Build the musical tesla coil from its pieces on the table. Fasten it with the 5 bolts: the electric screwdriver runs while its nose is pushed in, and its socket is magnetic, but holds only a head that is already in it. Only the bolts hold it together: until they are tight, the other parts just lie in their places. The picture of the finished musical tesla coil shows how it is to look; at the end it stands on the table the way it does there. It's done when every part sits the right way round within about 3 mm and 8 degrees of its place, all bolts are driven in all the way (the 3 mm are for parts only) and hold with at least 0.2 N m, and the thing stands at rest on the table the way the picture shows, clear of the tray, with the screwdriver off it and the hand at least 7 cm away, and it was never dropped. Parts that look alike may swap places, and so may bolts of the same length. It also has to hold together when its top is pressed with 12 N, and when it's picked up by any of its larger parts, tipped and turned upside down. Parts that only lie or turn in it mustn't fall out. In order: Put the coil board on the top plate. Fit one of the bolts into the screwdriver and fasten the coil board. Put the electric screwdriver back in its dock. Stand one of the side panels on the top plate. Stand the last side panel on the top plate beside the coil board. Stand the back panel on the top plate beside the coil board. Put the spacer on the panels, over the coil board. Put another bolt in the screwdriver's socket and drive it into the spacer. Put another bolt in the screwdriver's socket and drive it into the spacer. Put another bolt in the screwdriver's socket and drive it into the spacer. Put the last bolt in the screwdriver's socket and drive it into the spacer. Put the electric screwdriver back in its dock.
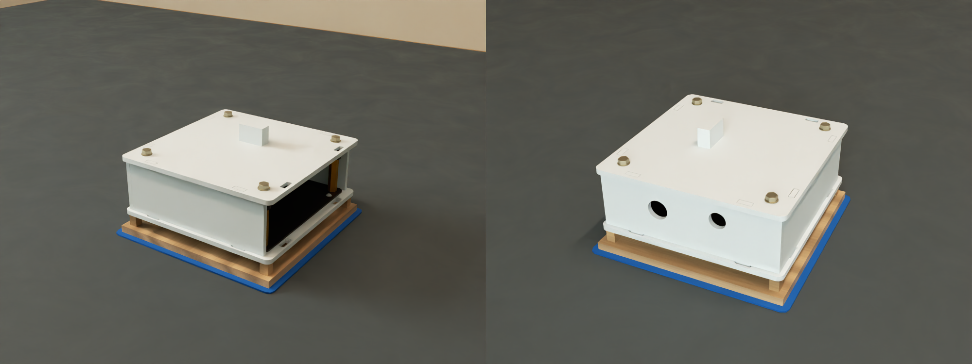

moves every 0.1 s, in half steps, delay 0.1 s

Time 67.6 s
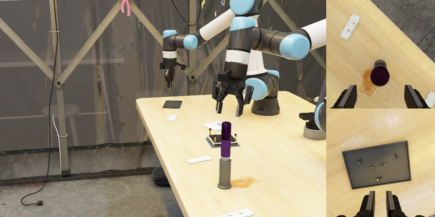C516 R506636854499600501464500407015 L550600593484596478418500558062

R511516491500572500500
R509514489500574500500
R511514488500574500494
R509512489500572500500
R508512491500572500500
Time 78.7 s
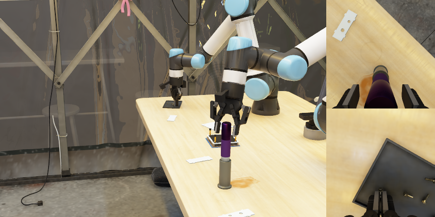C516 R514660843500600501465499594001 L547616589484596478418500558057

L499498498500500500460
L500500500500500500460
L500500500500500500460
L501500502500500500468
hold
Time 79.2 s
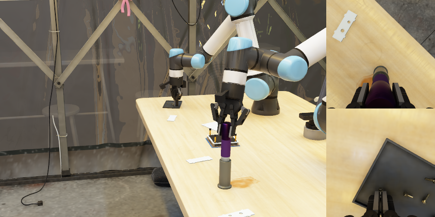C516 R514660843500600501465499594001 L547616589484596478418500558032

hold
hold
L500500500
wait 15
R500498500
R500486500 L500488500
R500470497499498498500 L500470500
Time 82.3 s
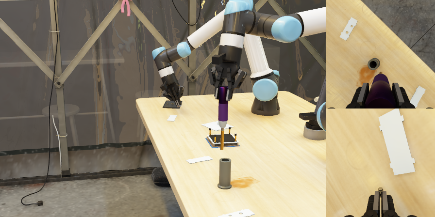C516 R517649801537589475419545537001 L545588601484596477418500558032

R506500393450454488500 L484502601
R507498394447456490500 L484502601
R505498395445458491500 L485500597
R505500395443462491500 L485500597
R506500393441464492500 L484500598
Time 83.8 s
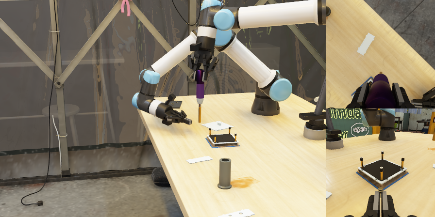C516 R526648723580520444443500418002 L533589683484596477418500558032

R506500495 L485500600
L485502597
L485504597
L487508587
L488512576502500499500
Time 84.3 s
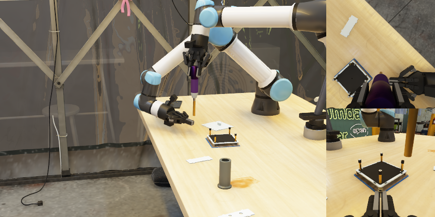C516 R527648722580519443442500418002 L529590710484596477418500558032

L492520546
L496526520
L498516504
hold
hold
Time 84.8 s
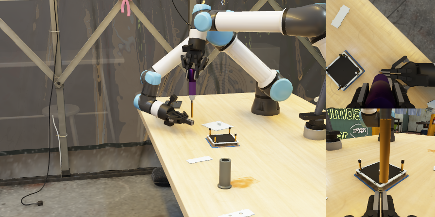C516 R527648722580519443442500418002 L528595718484596478418500558032

L500498500
hold
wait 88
L503500500
L507510502
L508516503
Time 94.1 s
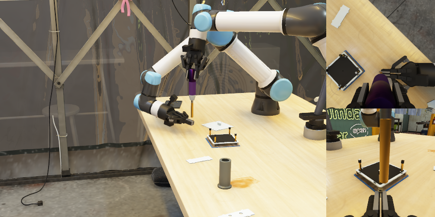C516 R527648722580519443442500418002 L528595718484596478418500558032

L506512500
hold
hold
hold
hold
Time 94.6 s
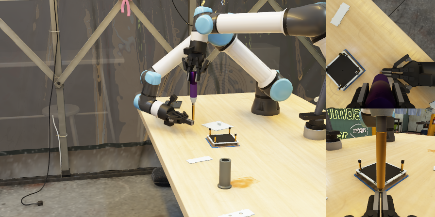C516 R527648722580519443442500418002 L529598719484596478418500558032

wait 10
L498500501
hold
L500502500
hold
hold
L497498500
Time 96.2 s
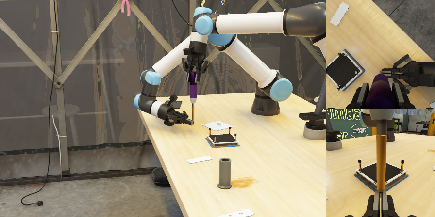C516 R527648722580519443442500418002 L529598719484596478418500558032

L494500500
L499502498
L505500496
L509500498
L507500502
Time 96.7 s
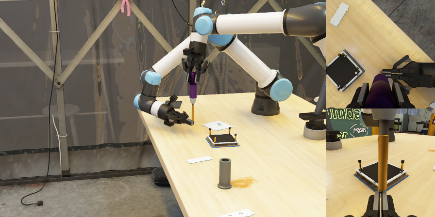C516 R527648722580519443442500418002 L529599718484596478418500558032

L504502505
L500502506
L497500505
R500498500500500500500 L494500502
L494500500
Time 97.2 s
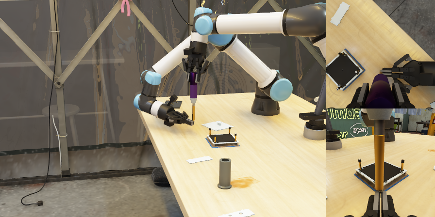C516 R527649722580519444442500418002 L529599719485596477418500558032

L496500495
L500500494
L503500495
L504500499
L504500502
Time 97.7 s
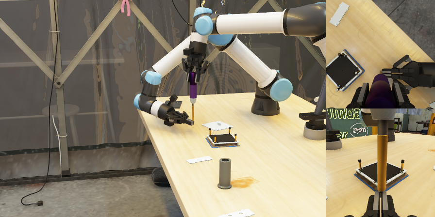C516 R527648722580519444442500418002 L529599718484596478418500558032

L503500503
L500500503
L500500503
L498500501
hold
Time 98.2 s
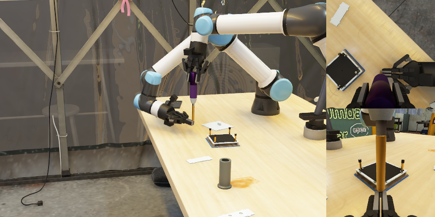C516 R527648722580519444443500418002 L529599719484596477418500558032

L499500498
hold
hold
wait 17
L500506500
L500512500
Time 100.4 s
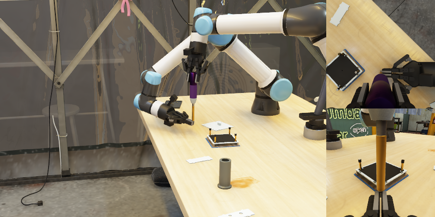C516 R527648722580519444443500418002 L529599719484596478418500558032

L500512500
hold
hold
hold
L500500500
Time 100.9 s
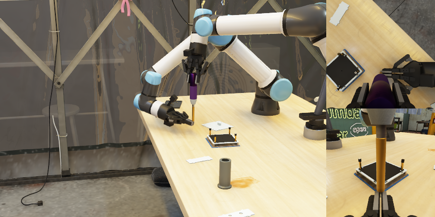C516 R527649722580520444443500418002 L529600719484596477418500558032

L500496500
L500496500
L500498500
L500498500
hold
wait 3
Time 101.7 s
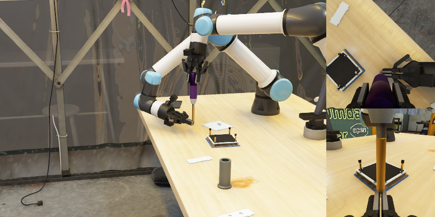C516 R527648722580519444442500418002 L529599719484596478418500558032

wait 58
R500500500500500500514
R500500500500500500507
hold
hold
hold
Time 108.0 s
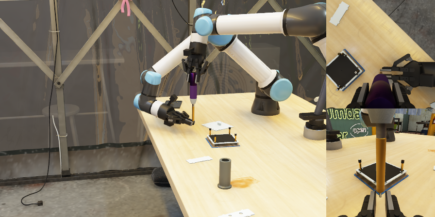C516 R527648722580519444442500418013 L529599719484596478418500558032

R492498506
R480496514
R465490524
R455486530500500500495
R452480533 L503486497
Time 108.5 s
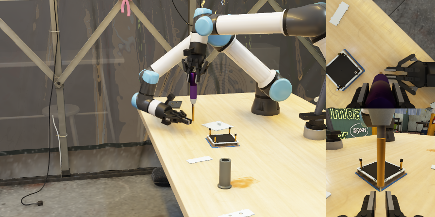C516 R523647725580519443442500418013 L529599719484596478418500558032

R455480530 L509476495
R465482524 L528476481
R477488517 L551488464
R488494508 L566494454
L575500449
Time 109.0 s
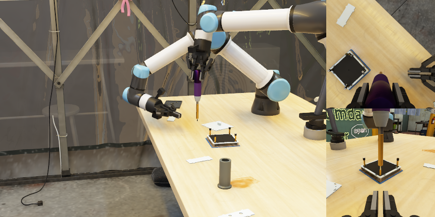C516 R513643732580520443442500418006 L535595714484596478418500558032

L580500445
L575500446
L565510453
L553524463
L530538480
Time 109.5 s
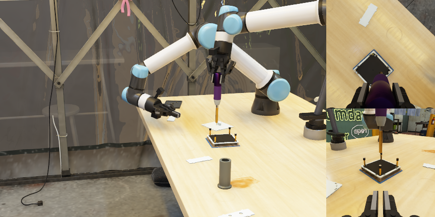C516 R512642732580519443442500418006 L555597700484596478418499558032

L512546492
L503540500
L500530503
L500514503
L500504500
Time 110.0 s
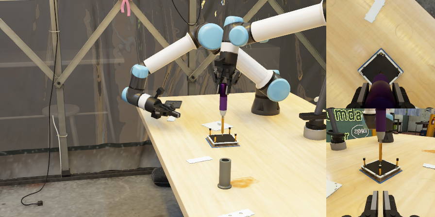C516 R512642732580519443442500418006 L559607697484596478418500558032

hold
hold
hold
hold
hold
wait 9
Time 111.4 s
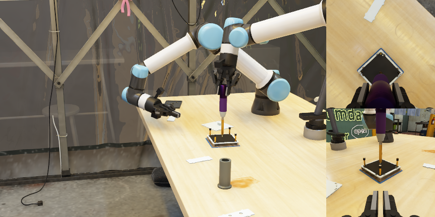C516 R512642732580519443442500418006 L559608697484596478418500558032

hold
hold
hold
hold
hold
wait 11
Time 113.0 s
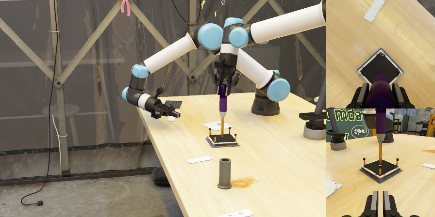C516 R512642732580519443442500418006 L559608697484596478418500558032

hold
hold
hold
hold
hold
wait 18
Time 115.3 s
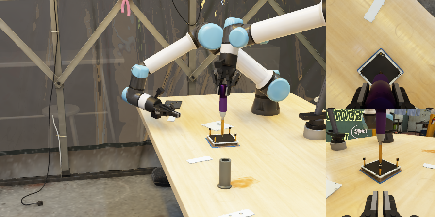C516 R512642732580519443442500418006 L559608697484596478418500558032

hold
hold
hold
hold
hold
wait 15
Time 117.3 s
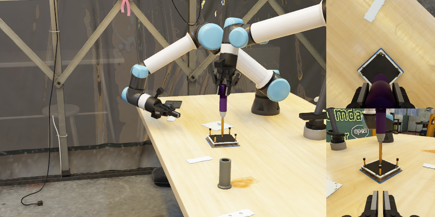C516 R512642732580519443442500418006 L559608697484596478418500558032

L502502499
L503504497
hold
hold
L500498500
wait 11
L499500498
hold
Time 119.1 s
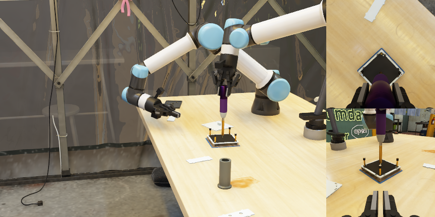C516 R512642732580519443442500418006 L560609697484596478418500558032

hold
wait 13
L500500500
L500502500
L500502500
hold
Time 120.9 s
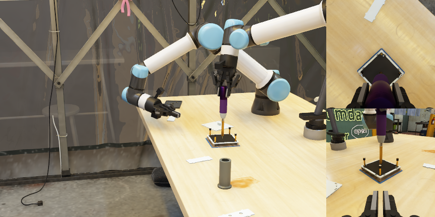C516 R512642732580519443442500418006 L559610697484596478418500558032

L500500500
hold
L500502500
hold
hold
L500500500
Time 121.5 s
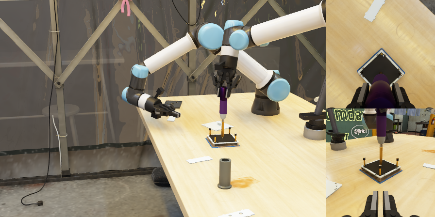C516 R512642732580519443442500418006 L559611697484596478418500558032

hold
hold
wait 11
L501500502
L501504502
L500508500
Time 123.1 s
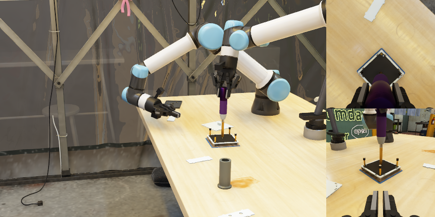C516 R512642732580519443442500418006 L560611697484596478418500558032

L500508500
L500508500
L500508500
hold
L500510500
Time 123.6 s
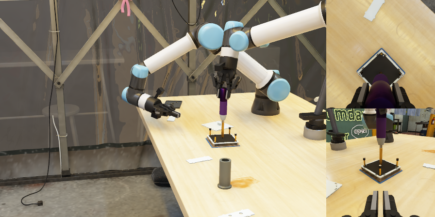C516 R512642732580519443442500418006 L559612697484596478418500558032

hold
hold
hold
hold
hold
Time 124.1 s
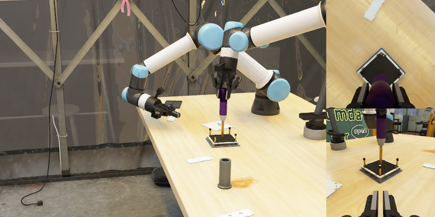C516 R512642732580519443442500418006 L559612697485596478418500558032

L502508499
hold
L500510500
hold
hold
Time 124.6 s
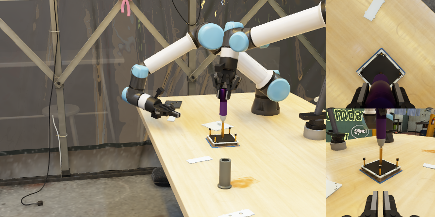C516 R512642732580519443442500418006 L560612697484596478418500558032

R503500497501500502500
R511498488502500506500 L502508499
R523496475506500510500 L502510499
R539496459511500517500
R551494446517500523500
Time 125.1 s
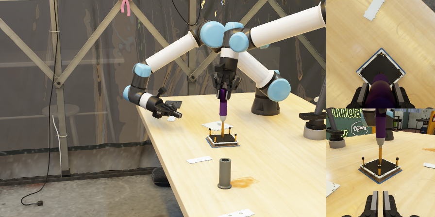C516 R515642729579523444442499418006 L560613697484596478418500558032

R559492437521500527500
R562490434520500530500
R563488433520500530500 L500510500
R563490433520502530500
R565492434520502530500
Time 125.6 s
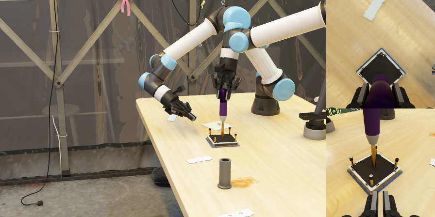C516 R530640712571550451443500418006 L559613697485596478418500558032

R563498438519502528500
R560514444514500522500 L502510499
R552532456509500513500
R544544465
R533546474500502503500
